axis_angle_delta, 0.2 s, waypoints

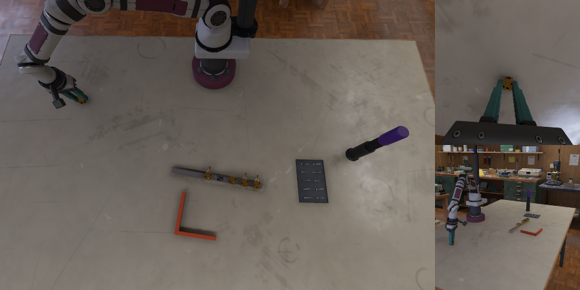R 139 -497 17, -13 -4 -99, 24 -97 0, 20. Camera 559 9 781, -30 1 -95, -1 100 1

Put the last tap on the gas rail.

position: 0.0 0.0 0.2; rotation: -0.68 -0.19 0.71 0.1; gripper: 0.0
